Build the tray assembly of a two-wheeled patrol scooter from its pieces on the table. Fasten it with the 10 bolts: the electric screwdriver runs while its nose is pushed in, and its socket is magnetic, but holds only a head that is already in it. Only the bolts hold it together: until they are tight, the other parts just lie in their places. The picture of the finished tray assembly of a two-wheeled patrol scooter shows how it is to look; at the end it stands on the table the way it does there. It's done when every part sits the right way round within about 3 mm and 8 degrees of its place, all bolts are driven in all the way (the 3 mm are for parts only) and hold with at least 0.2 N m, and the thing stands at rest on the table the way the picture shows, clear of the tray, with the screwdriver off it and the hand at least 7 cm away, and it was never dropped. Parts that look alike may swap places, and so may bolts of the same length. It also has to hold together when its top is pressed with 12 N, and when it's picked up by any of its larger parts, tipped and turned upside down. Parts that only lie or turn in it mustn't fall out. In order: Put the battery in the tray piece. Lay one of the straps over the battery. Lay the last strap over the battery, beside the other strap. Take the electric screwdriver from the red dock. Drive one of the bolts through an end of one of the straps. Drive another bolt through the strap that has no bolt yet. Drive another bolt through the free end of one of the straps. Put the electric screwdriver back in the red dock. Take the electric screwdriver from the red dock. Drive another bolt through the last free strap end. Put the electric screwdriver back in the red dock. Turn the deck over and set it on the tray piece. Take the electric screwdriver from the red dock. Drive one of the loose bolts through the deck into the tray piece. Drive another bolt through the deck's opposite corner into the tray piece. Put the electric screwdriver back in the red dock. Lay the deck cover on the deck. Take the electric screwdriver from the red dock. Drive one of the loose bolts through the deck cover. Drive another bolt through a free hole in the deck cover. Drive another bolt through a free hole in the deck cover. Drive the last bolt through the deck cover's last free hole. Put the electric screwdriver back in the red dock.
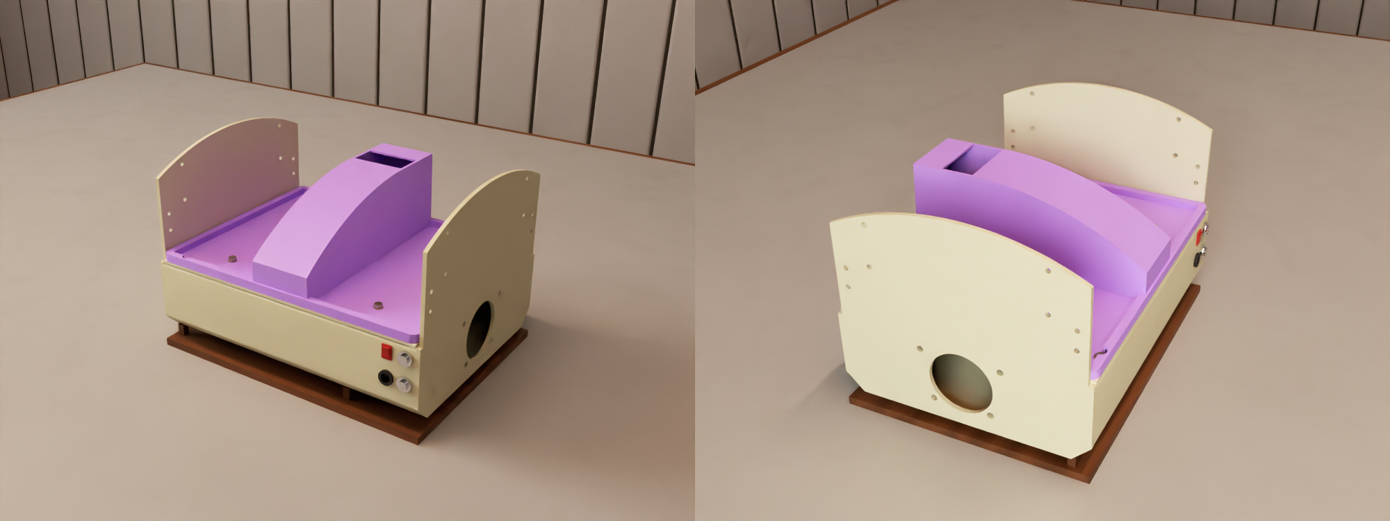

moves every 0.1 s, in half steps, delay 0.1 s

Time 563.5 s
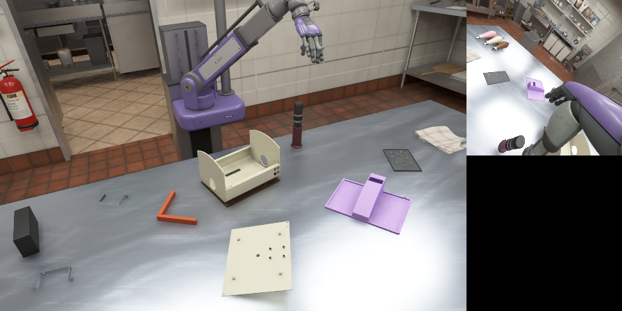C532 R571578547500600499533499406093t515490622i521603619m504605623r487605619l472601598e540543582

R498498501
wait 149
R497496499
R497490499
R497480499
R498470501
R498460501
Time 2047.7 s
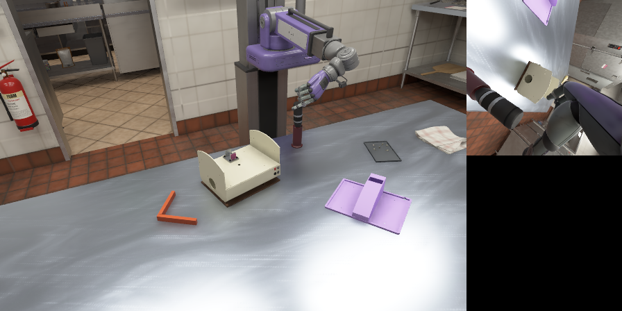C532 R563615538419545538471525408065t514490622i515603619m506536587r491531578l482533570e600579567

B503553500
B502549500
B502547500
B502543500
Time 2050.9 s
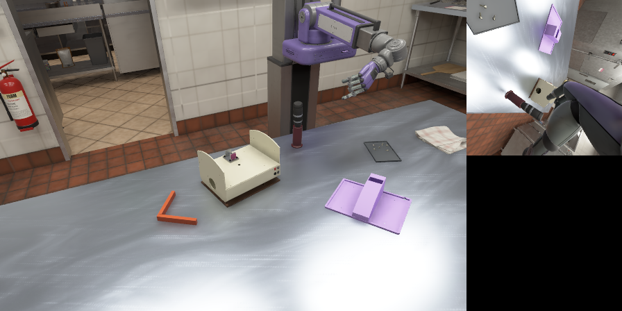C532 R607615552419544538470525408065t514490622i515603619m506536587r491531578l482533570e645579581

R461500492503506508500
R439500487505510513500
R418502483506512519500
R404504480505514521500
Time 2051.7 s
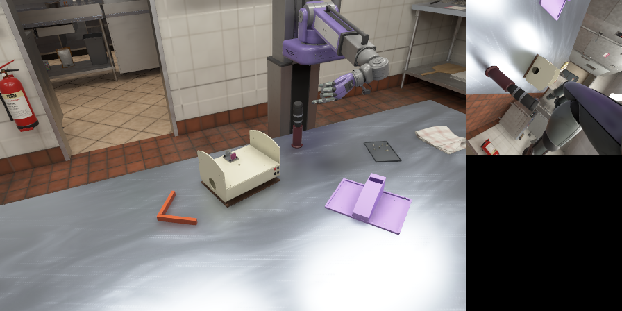C532 R578616546419523555450522417065t514490622i515603619m506536587r491531578l482533570e628588567

R429512484506510517500
R449512488502508512500
R470508493501504508500
R487504498
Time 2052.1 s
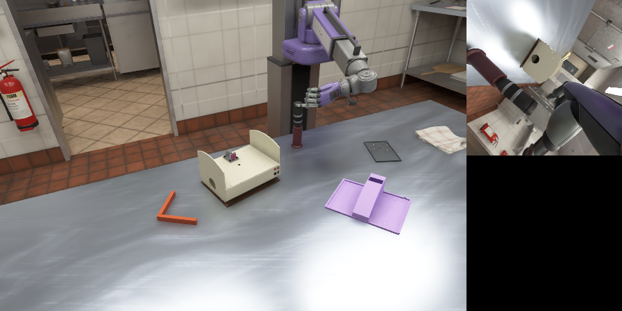C532 R565618543422512561441519421065t514490622i515603619m506536587r491531578l482533570e617597558

hold
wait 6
Rt501500500
Ri502501500m499505510r500501503l500500501
Ri504501500m498520526r499506520l500502511
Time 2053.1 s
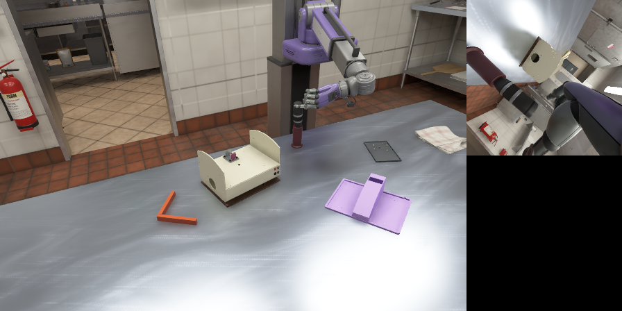C532 R564618543422511561441519421065t515490622i515603619m506537587r491531579l482533570e617597558

Ri505500500m498549534r496533540l495521530
Ri504500500m499558525r495559538l491551532
Rm500546510r496565519l489561517
Rm500524500r500543502l494544501
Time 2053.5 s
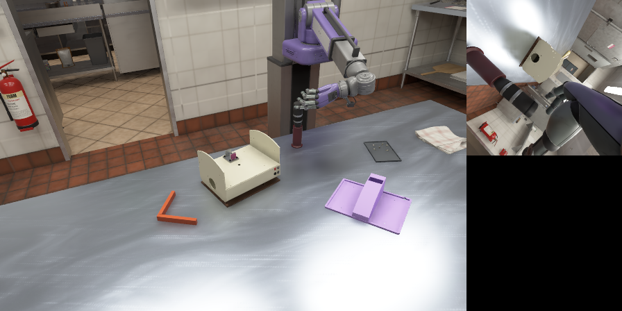C532 R564618543422511561441519421091t515490622i521603619m504589624r487574622l475566605e617597558

Rm500510499r501519497l500520494
Rr501506498l501510495
hold
hold
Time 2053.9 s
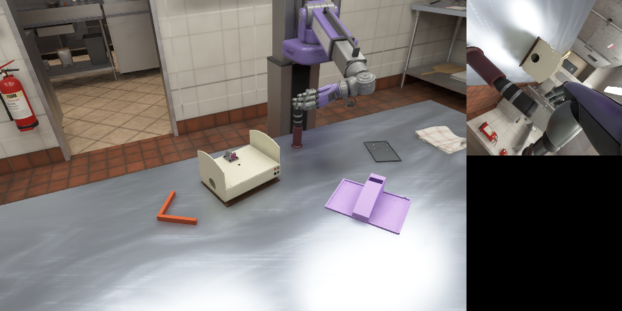C532 R564618543422511561441519421093t515490622i521603619m504605623r487605620l472600600e617597558

hold
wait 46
R497502503
R492512509
R484526516
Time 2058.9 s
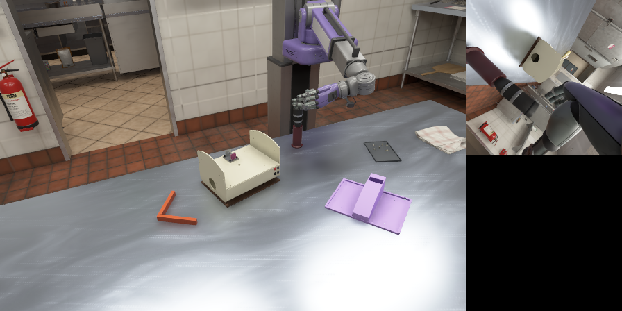C532 R564619543422511561441519421093t515490622i521603619m504605623r487605619l472602598e616598558

R476542523
R470550529
R465550533
R462542532500500500500
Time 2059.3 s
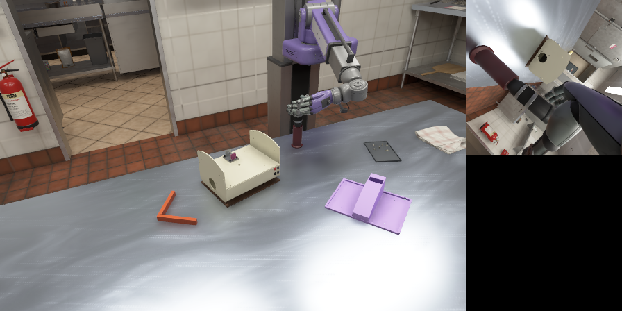C532 R559627548422511561441519421093t515490622i521603619m504605623r487605619l472602598e613604561

R463532529
R470520525
R479510518
R489504510
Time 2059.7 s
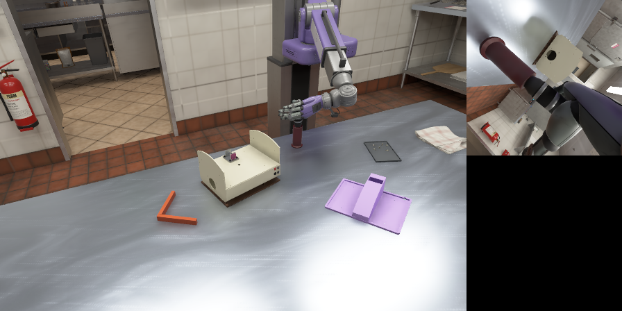C532 R552634553422511561441519421093t515490622i521603619m504605623r487605619l472602598e607610567

hold
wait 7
Ri500497501
Rt503509501i500486503m500493501r500499501
Rt510530502i500454497m500466498r500484503l500493503
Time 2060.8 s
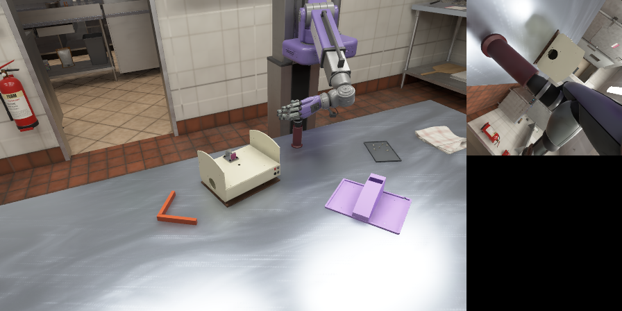C532 R552634554422511561441519421093t515490622i521602619m504605623r487605619l472602598e606610568

Rt516556493i499438474m501441481r501449495l502466507
Rt514556485i499447454m501437457r504427463l507439491
Rt508544482i499473463m501458456r504442448l509440469
Rt503523485i499492477r503473455l506461461
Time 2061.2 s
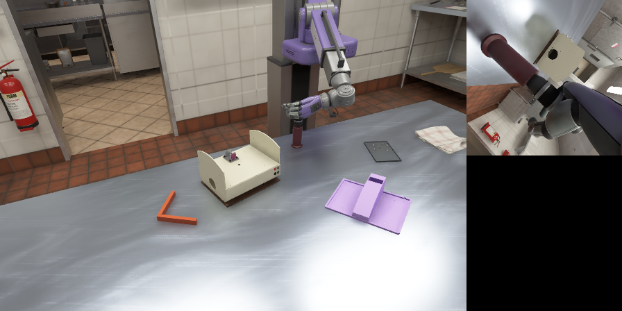C532 R552634554422511561441519421000t532546616i520536591m505538595r490539602l478554600e606610568

Rt501512492i499495484m500496488l504486473
Rt500512491i499495484m500499496r501499492
Rt498512492i499496486m500499495l502499493
Rt497511492i499496486m501499495l503499493
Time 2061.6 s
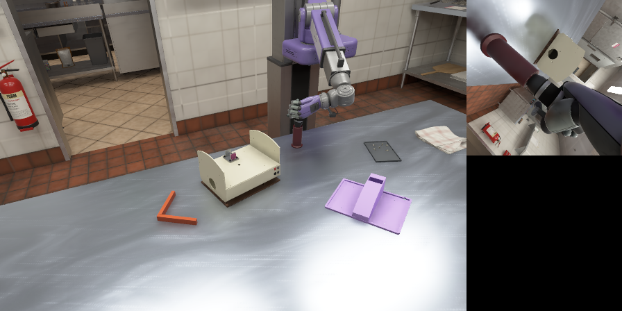C532 R551634554422512561441519421000t537558606i519535581m505529577r492526573l480529570e606610568

Rt499509493i499497486m501499495r500499494l503499492
Rt498509493i500497486l502500492
R502498499t498509493i500496486m500500496r500499494l502500492
R502494499t497509494i500496485m500500496r500500494l503500492
